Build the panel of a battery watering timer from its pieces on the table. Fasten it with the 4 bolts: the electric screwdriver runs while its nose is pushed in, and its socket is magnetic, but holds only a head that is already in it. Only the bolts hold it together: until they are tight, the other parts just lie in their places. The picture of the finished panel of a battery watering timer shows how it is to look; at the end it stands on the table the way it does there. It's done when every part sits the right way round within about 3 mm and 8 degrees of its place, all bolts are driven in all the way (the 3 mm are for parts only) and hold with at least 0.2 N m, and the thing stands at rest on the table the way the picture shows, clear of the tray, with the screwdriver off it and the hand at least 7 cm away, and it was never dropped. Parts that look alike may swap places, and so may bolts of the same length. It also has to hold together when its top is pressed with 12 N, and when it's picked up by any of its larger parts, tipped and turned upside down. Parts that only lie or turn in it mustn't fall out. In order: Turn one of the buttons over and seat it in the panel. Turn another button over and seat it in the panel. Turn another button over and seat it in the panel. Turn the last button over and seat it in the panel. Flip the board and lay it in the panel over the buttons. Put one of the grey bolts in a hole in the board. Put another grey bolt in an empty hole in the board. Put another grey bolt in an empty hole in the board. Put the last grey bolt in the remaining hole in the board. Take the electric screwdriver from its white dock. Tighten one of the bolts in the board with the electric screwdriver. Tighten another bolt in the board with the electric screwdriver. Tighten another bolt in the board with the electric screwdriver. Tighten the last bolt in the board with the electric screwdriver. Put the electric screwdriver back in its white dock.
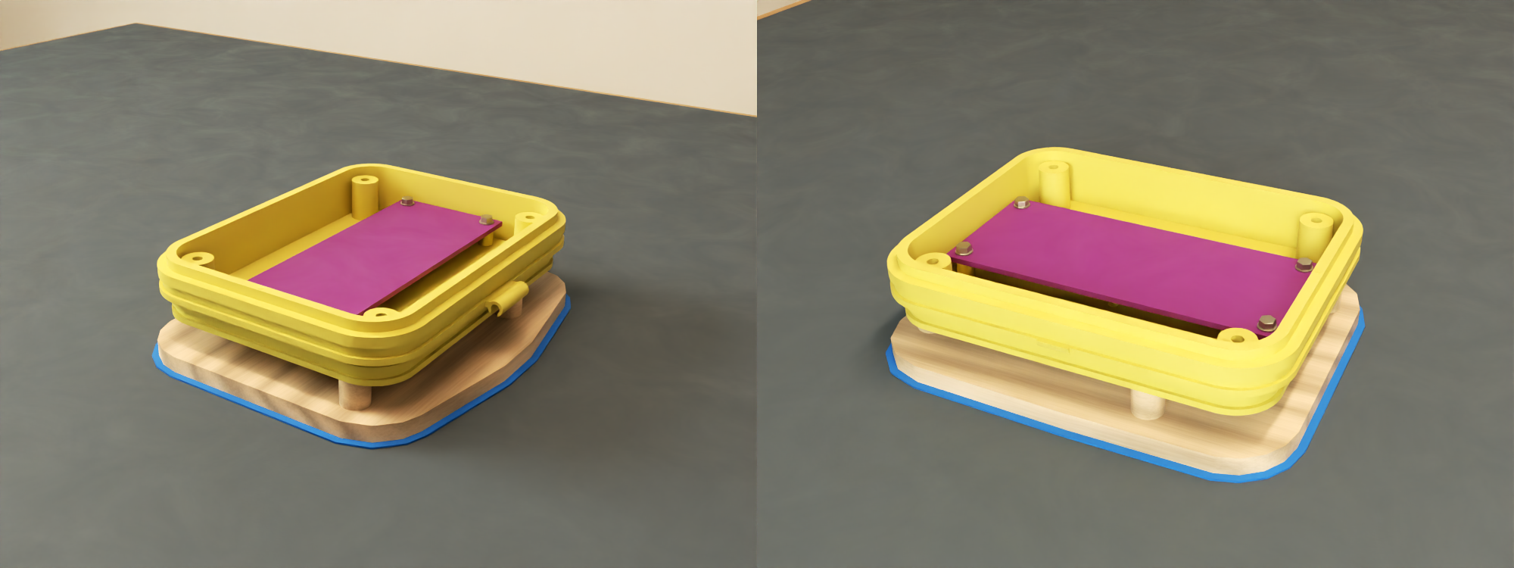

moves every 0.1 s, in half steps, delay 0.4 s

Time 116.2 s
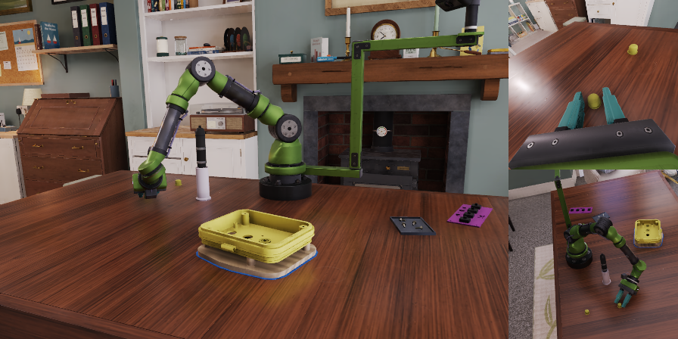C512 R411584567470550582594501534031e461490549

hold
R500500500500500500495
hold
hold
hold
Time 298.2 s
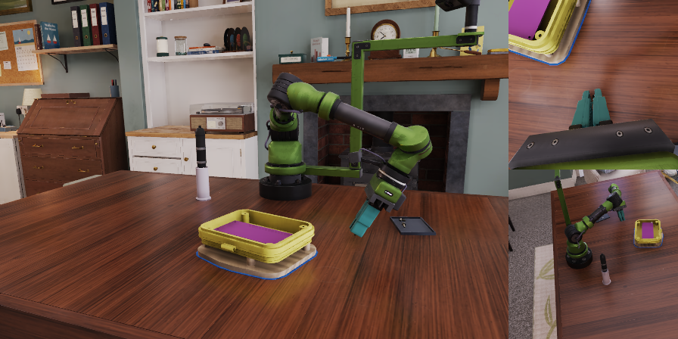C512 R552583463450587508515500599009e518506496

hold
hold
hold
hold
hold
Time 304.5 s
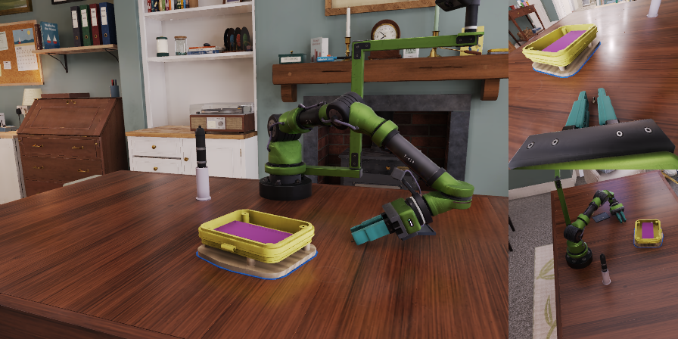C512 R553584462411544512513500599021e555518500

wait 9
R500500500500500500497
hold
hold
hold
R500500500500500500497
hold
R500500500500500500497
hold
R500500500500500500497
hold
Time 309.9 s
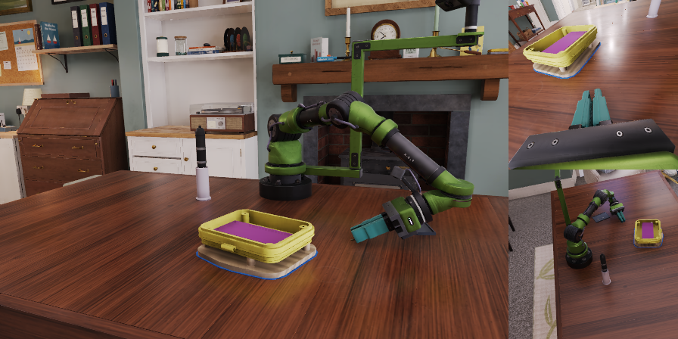C512 R553582462411544511513500599009e554514500

R462460484479502471500
R460470484481504472500
R460480484484504470500
R461488482482504470500e405480515
R461494482482504470500
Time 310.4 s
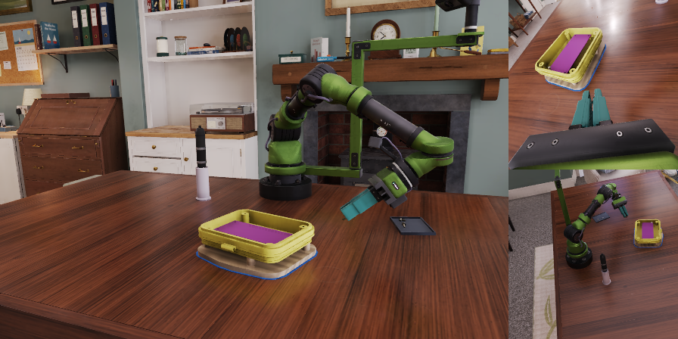C512 R544568459423564503515513598009e531496501

R463498482482504470500
R462500484484504470500
R462504486484504470500e411508527
R462506486484504470500
R462508484484504468500
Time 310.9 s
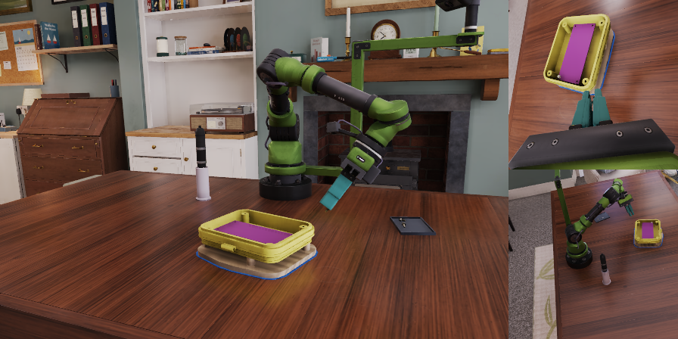C512 R533564454444583493524524594009e506491505

R463512482484504468500
R467518483486506471500
R473528484487506473500e432546525
R480530488490504478500
R494524491495502487500
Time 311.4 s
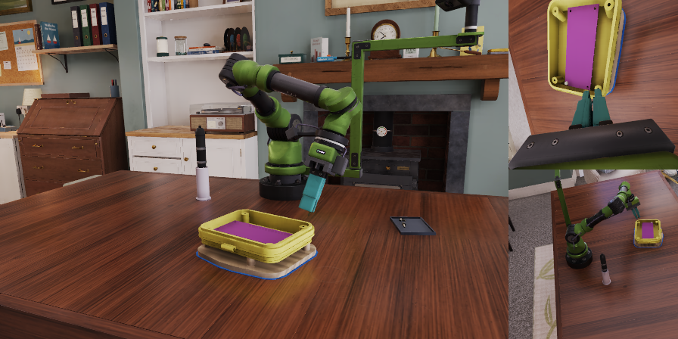C512 R523565450471593480536530588009e483495514

R503518495497500495500
R502512498
R502506500
hold
hold
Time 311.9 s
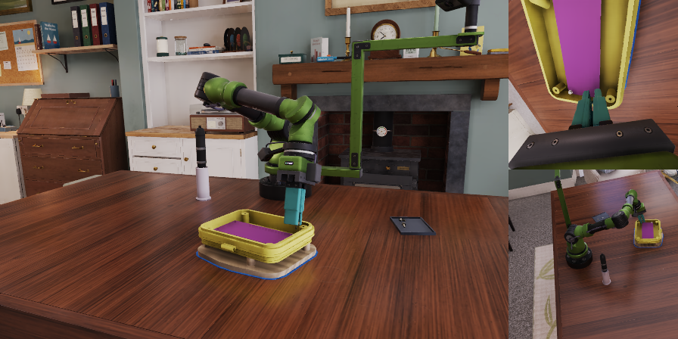C512 R518572446488595472545530584009e472504517

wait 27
R500504500500500498500
R498506498
R498506498
R500504500
R500502500
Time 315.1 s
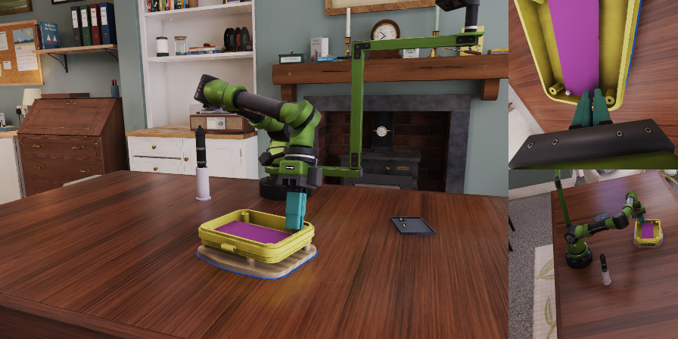C512 R518573446489595472545530584009e472505517

R498502500
R500502500
R500502500
R502502500
R502502500500500498500
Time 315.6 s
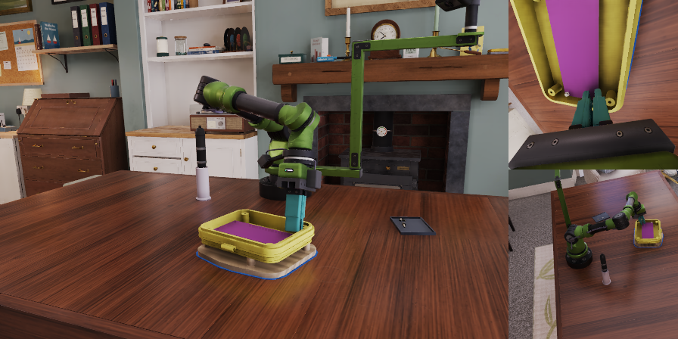C512 R518574446489595472545530584009e471505517

R500500500504500493500
R500500500507500485500
R498502500513500476500
R498504498518500471500
R498504498519500469500e482542500
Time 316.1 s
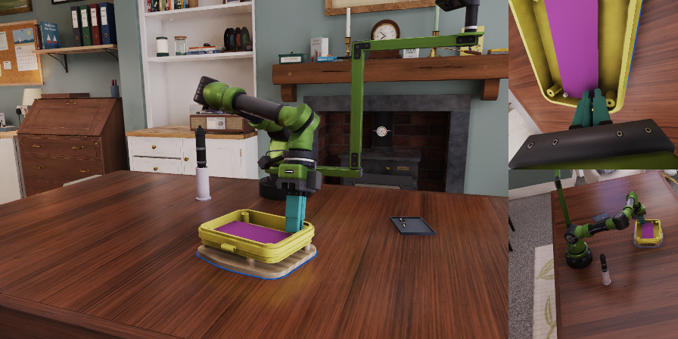C512 R518575446490596472546529584009e471506517

R498502500516500473500
R498502500508500483500
hold
hold
hold
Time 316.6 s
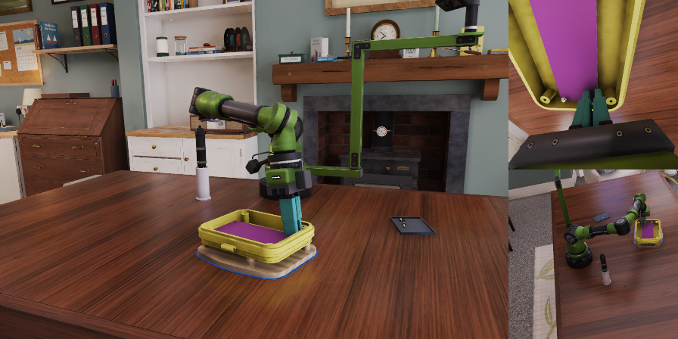C512 R518576445515598486550505587009e466515518

R500500500502500500507
hold
R500500500500500500500
hold
hold
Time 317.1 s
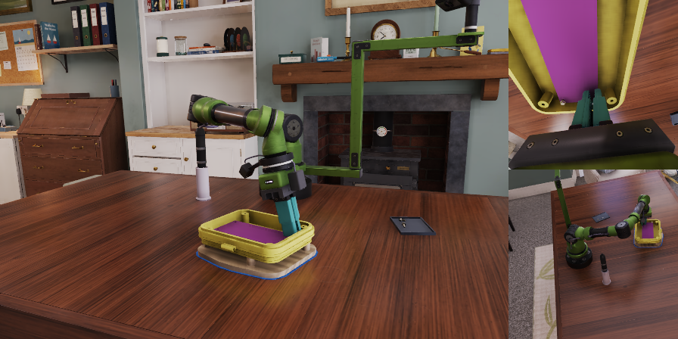C512 R518576445519597488550501587009e466516518

hold
hold
hold
hold
hold
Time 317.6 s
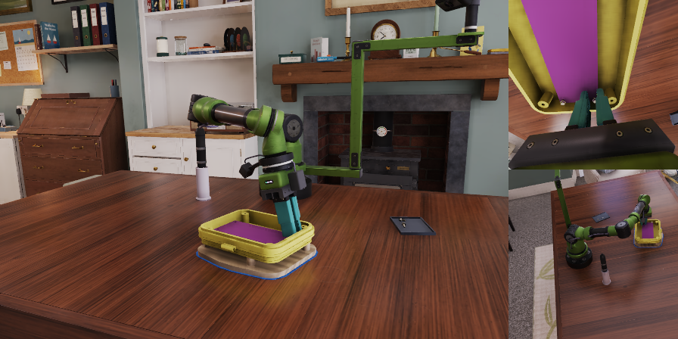C512 R518576445519597489550500587016e466516518

hold
hold
hold
hold
hold
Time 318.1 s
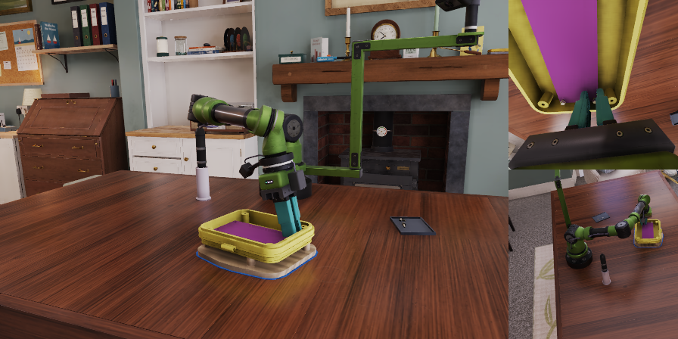C512 R518576445519597489550500587016e466516518

hold
hold
hold
hold
hold
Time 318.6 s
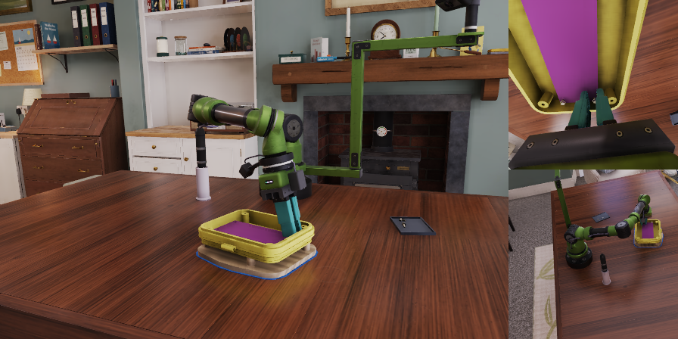C512 R518576445519597489550500587016e466516518

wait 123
R498494502
R498484502
R507476507500498502500
R521470519499496504500
R543470531501492504505
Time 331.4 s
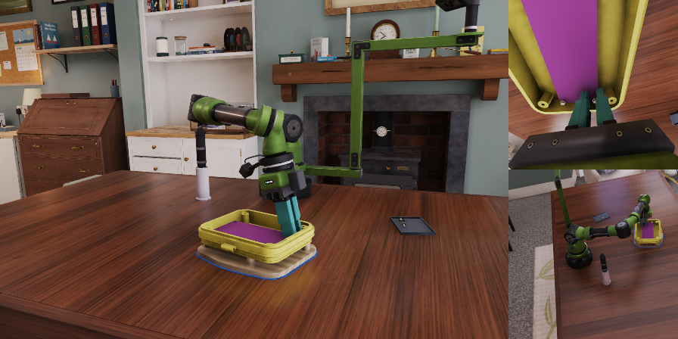C512 R518576445519597489550500587016e466516518

R565474544503486507500e516478493
R579478553503484507500
R583482554501484506500
R585486554500484508497e533478478
R587490552502484509500
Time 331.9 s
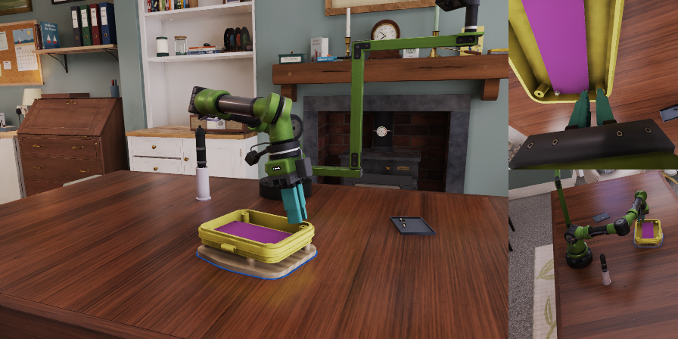C512 R524568451517598490546501589016e468509518

R587494552503484507500
R587498554503484507500e550488467
R585504556503484507500
R583512556503484507500
R581522553503484505500e562506464
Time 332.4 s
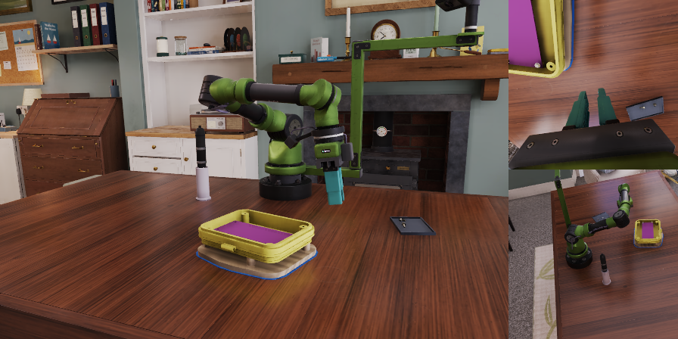C512 R548564466510599493531503595018e479503512

R582530549503484505500
R578536548503486505500
R570544547503486505500e572522468
R561544541503488505500
R549538532504490503500
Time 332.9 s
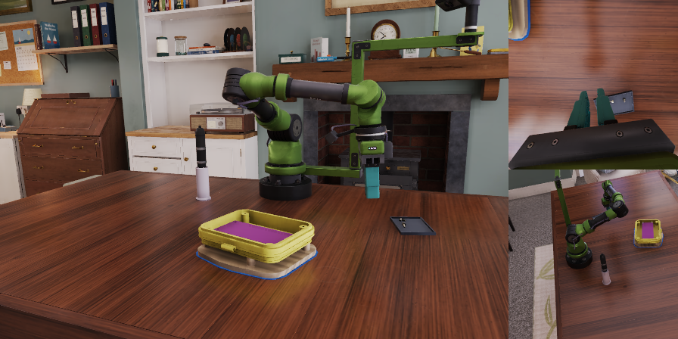C512 R571568481505600497516502599018e496503502

R532530521502494502500
R520522510
R511514504500498500500
R505508503
R502504500
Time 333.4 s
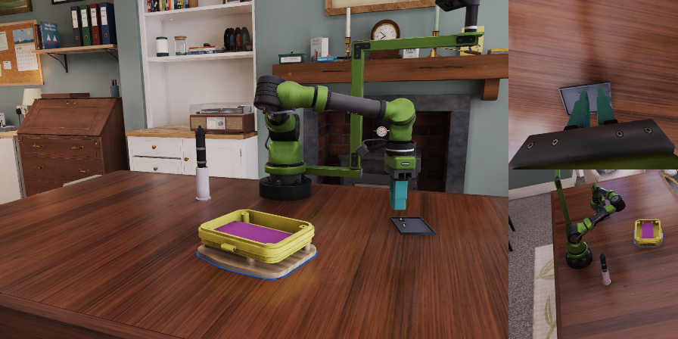C512 R588579492500600500504500600018e513508496

hold
hold
hold
hold
hold
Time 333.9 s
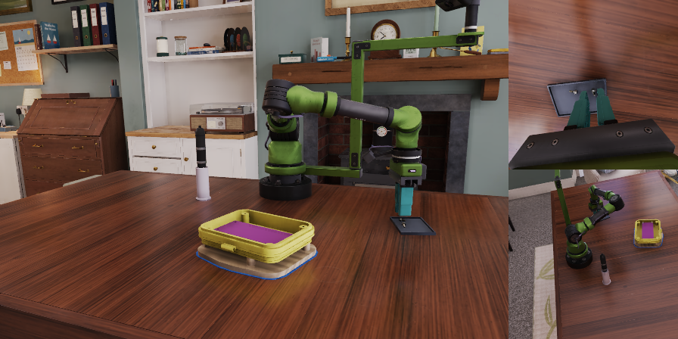C512 R590582493500600500503500600018e515509495

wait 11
R500504502
R502512502
R502518502e499516494
R500518502
R500514500
R500508500
R500504500
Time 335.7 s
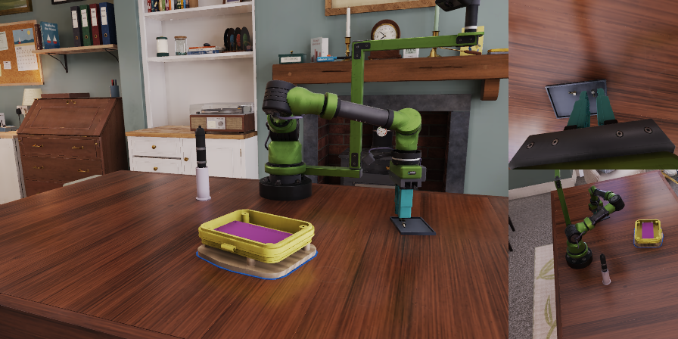C512 R591584493500600500503500600018e515510494

hold
hold
R500500500500500500497
hold
hold
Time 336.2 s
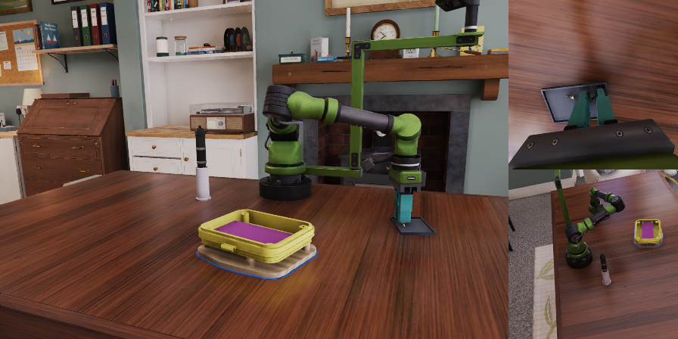C512 R590586493500600500503500600018e515512494

hold
hold
R500500500500500500497
hold
R500500500500500500497
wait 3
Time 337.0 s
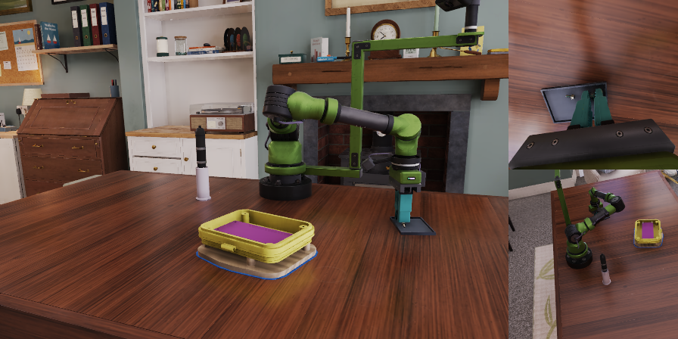C512 R590586493500600500503500600012e515512494

R500500500500500500497
hold
hold
hold
hold
hold
